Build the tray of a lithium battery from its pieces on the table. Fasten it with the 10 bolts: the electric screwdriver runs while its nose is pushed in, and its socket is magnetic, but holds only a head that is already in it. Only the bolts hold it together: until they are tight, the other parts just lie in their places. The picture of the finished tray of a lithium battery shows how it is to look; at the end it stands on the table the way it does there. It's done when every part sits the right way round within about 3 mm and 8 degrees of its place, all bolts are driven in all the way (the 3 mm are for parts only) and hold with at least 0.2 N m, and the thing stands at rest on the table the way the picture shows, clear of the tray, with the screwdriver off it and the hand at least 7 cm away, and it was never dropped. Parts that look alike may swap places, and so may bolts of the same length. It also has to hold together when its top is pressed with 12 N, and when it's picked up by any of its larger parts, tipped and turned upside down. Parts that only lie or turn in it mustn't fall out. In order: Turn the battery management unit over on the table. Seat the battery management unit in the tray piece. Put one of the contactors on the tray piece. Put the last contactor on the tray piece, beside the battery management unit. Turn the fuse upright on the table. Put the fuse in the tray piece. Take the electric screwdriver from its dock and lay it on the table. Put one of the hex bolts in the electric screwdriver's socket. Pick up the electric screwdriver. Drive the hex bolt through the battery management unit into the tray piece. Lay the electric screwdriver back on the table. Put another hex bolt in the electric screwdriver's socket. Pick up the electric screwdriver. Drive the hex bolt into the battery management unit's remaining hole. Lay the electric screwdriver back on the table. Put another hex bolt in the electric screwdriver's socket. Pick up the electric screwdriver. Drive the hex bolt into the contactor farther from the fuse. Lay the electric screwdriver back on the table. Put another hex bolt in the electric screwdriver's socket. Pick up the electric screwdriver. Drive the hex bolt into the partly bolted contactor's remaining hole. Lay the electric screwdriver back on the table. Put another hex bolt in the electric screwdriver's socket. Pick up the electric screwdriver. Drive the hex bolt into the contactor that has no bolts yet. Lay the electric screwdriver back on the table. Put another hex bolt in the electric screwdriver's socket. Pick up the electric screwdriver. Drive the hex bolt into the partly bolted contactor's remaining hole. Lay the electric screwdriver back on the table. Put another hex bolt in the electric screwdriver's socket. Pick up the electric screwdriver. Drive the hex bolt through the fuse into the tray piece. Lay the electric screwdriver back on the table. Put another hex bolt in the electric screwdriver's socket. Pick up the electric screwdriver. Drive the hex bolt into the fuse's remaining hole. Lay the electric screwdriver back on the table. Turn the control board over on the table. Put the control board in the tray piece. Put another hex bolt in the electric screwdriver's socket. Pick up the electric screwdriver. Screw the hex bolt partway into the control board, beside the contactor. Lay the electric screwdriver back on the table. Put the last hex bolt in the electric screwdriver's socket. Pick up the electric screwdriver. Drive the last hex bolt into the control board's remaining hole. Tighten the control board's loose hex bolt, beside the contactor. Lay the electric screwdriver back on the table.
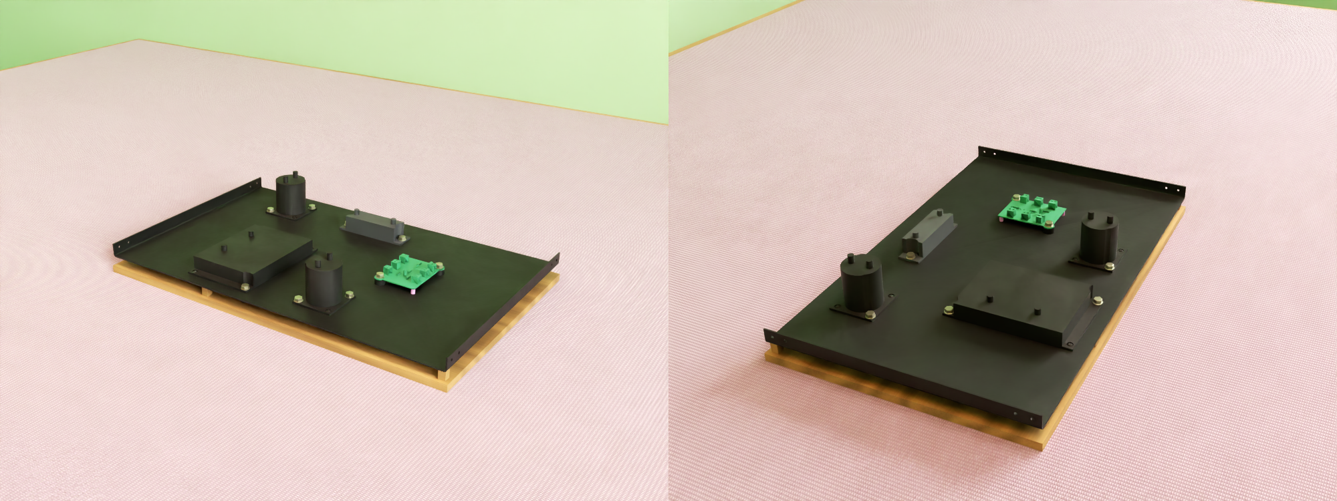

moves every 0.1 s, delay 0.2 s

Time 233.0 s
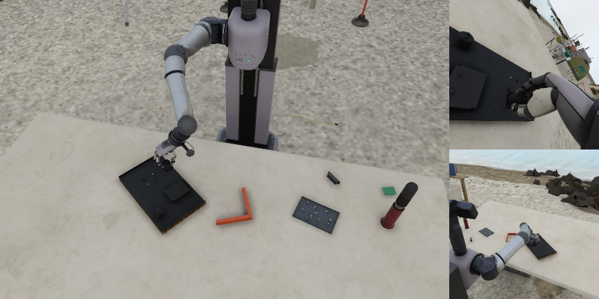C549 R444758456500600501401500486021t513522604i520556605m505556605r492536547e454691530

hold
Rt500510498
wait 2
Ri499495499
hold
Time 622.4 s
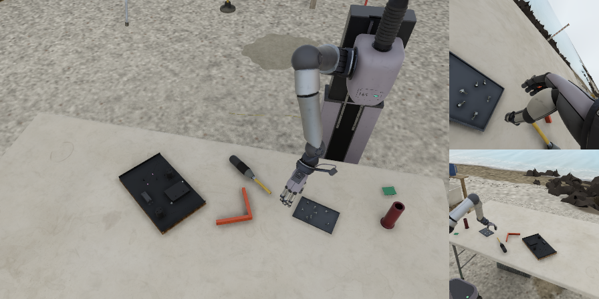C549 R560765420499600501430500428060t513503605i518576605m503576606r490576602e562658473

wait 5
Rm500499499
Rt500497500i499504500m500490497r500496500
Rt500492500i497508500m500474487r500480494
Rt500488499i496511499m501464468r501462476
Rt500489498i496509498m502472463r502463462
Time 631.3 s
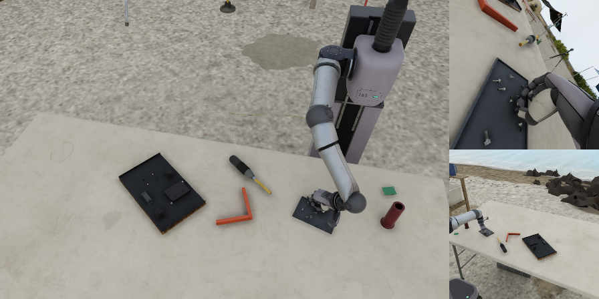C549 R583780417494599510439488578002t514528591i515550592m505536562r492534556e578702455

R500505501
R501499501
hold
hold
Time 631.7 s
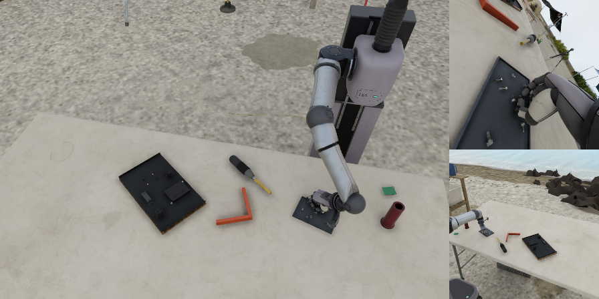C549 R583781417494599510439488578002t514529590i515550592m505536562r492534556e578703455

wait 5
R500499500
R498498500
R498497500
hold
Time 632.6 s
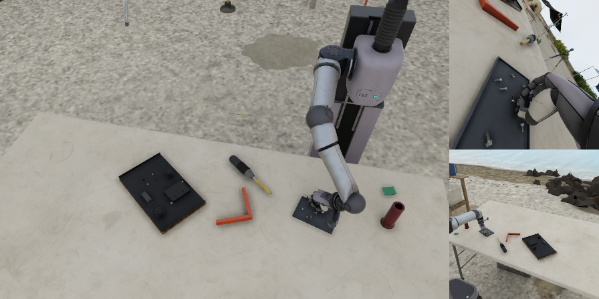C549 R582781417494599510439488578002t514528591i515550592m505536562r492534556e578703455

hold
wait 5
R501501501
R501503501
R502504501
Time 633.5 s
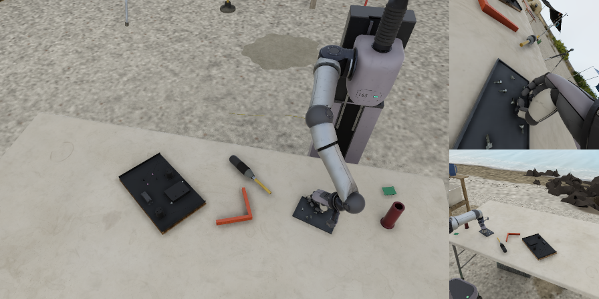C549 R582781417494599510439488578002t514528591i515550592m505536562r492534556e577702455

R501503500
R501499501
hold
hold
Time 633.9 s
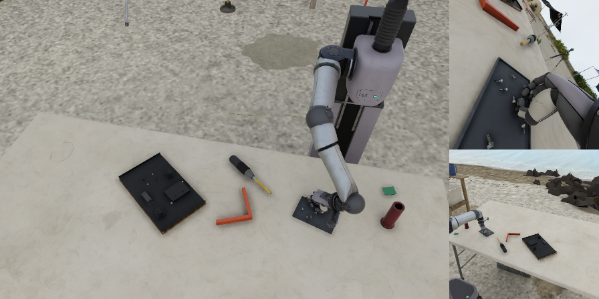C549 R582782417494599510439488578001t514529590i515550592m505536562r492534556e578703455

hold
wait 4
R501501500
Rt500501500i500499499
Rt501504499i501497499m500501499r500500499
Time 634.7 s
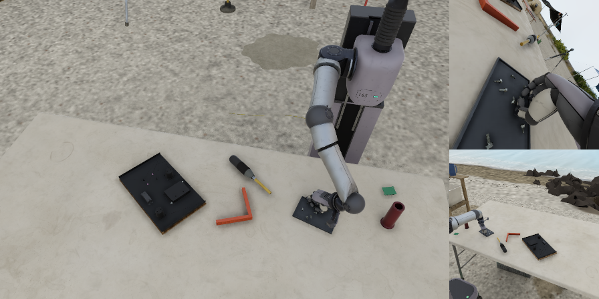C549 R582781417494599510439488578002t514529590i515550592m505536562r492534556e578703455

R501501501t501506498i501494497m500500497r500500497
Rt501506498
Rm500500497
Rt500503499i500497499m500500497r500500498
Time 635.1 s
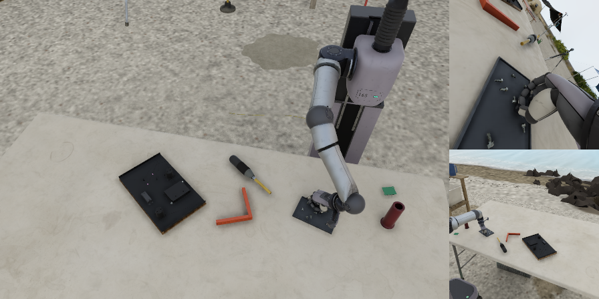C549 R582782417494599510439488578000t515534589i516546590m505536560r492534553e578703455

Rr500500498
Rt500503499i501496499m500500497r500500498
Rt500504499r500500498
Rm500500497r500500498
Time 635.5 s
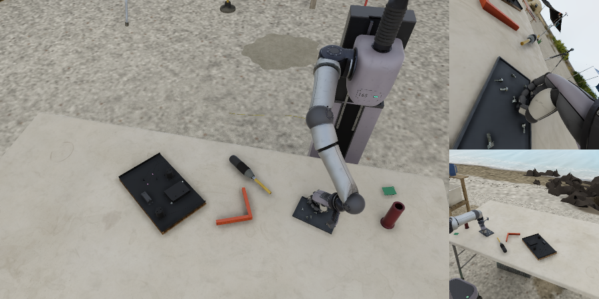C549 R582782417494599510439488578000t515534589i516545590m505536557r492534551e578703455

Rt500505498i500496498r500500498
Ri500495498m500501498r500501498
hold
hold
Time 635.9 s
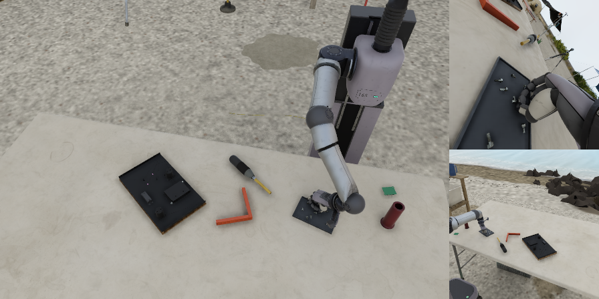C549 R582782417494599510439488578000t515534589i516545591m505536554r492534549e578703455

Rm500501499r500501499
Rt501504498i501496498
R500499500t500503499i500497499
R500498500t500502499i500498499r500501500
R500497500m500500501
R500495500m500499502r500500501
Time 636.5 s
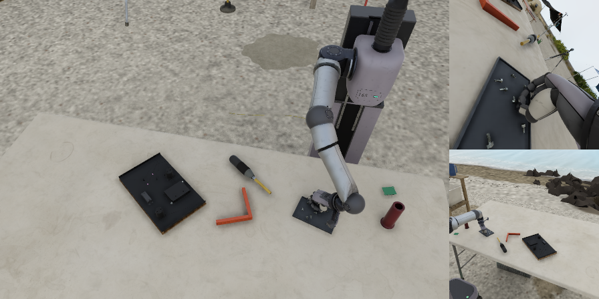C549 R582782417494599510439488578000t515534590i516545591m505538552r492536547e578703455

R500491501t500501499m500499503r500499502
R500487501i500499499
R500483501m500500502
R501480500t500501500r500500501
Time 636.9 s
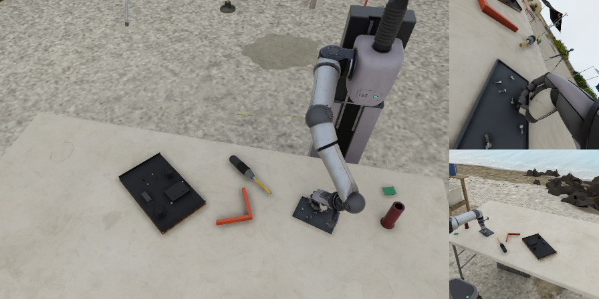C549 R582780417494599510439488578000t515534590i516545591m505537555r492535549e577702455

R501480500
R501481500m500500501r500500501
R501482501
R501483502m500500501
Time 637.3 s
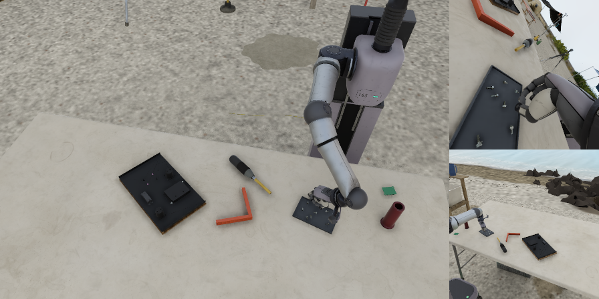C549 R582773417494599510439489578000t515534590i516545591m505537556r492535550e575697455

R501487502r500500501
R501492501
hold
Rm500500501
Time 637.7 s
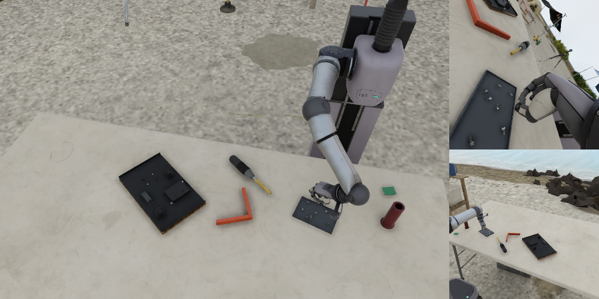C549 R582768417494599510439488578000t515534590i516545591m505537557r492535551e574694456

hold
hold
R501499501
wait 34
Rt501501500
hold
hold
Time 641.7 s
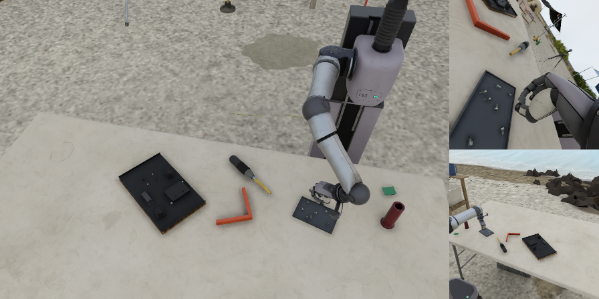C549 R582768417494599510439488578000t515534590i516545591m505537557r492535551e574694456

hold
hold
hold
hold
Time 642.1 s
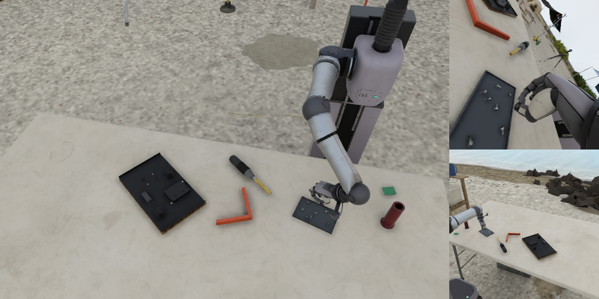C549 R582768417494599510439488578000t516534590i516545591m505537557r492535551e574694456

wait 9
R500499501499499500500
R498498501499498499500
R496498501499496499500
R495499501499493499500
R493500502499490499500t499501499
R490500502498488498500
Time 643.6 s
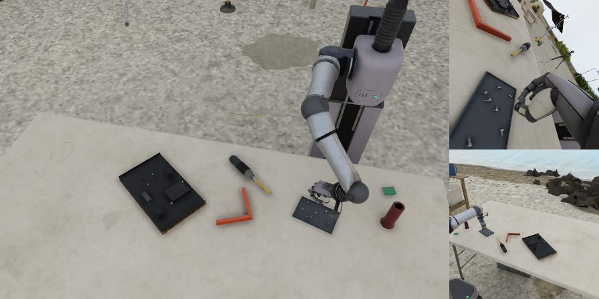C549 R581768418495599509436490576000t516534590i516545591m505537557r492535551e572693456

R487499502498486497500
R485499503498483496500
R482498503498481496500
R480498503498479496500
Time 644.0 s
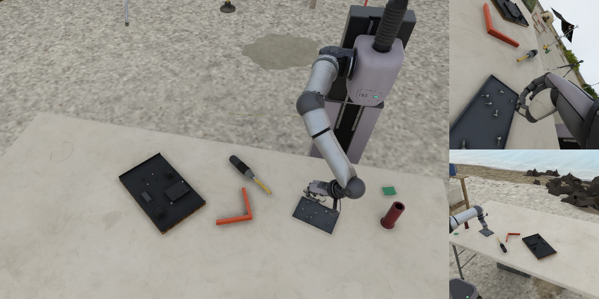C549 R576768418497600506424494564000t515534590i516545591m505537557r492535551e567690459

R479499503498479495500
R479500503499478495500
R480500503499478495500
R480499503499478495500
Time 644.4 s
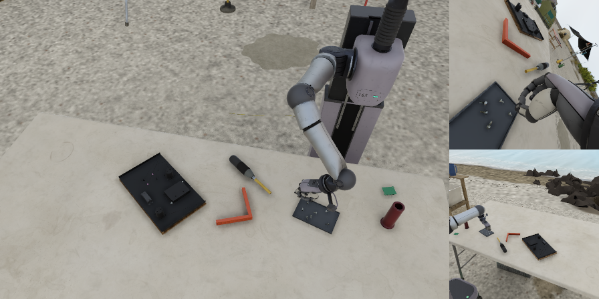C549 R569768419501600503410500543000t515534590i516545591m505537557r492535551e559686464

R480499503499478495500
R480499503500478495500
R480499503500478495500
R480499503500478495500
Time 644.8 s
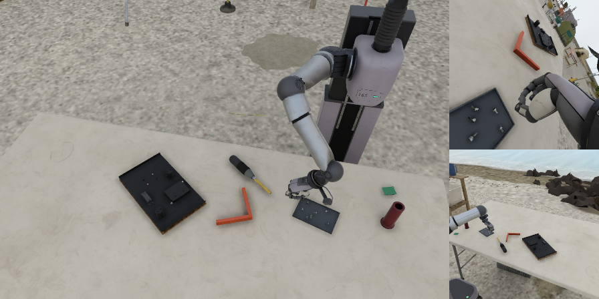C549 R562768420507600504402506518000t515534590i516545591m505537557r492535551e552683471

R480499502501478495500t501501500
R481500502501478495500
R482500502501478495500
R481501502502478495500
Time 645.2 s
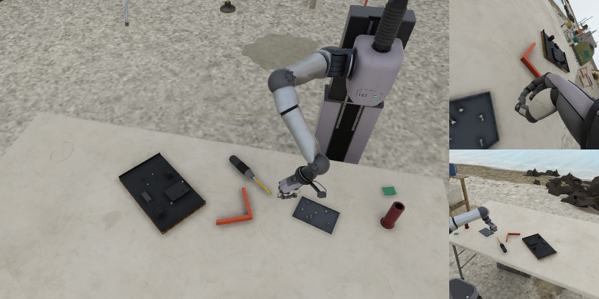C549 R554768421512599507401512492000t515534590i516545591m505537557r492535551e545682478

R480500503502478496500
R480499503502478496500
R481499503502479496500
R482499502502481496500
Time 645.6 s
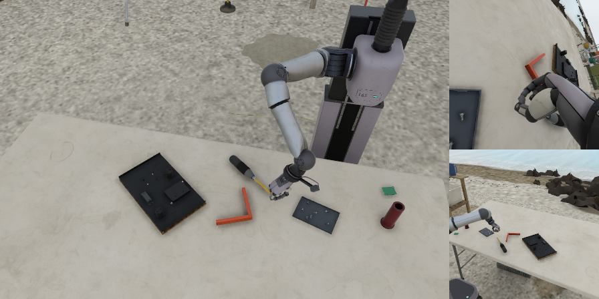C549 R547768422515598513408519466000t515534590i516545591m505537557r492535551e540682485

R485499501502483497500
R487499500502485498500
R490499500502488498500
R492499501502491499500
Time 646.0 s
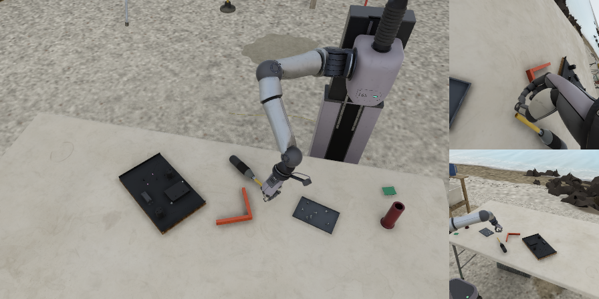C549 R541768423516597519418524448000t515534590i516545591m505537557r492535551e537682490

R495499501501494499500
R497499501501496500500t500501499
R499500501500498500500
hold
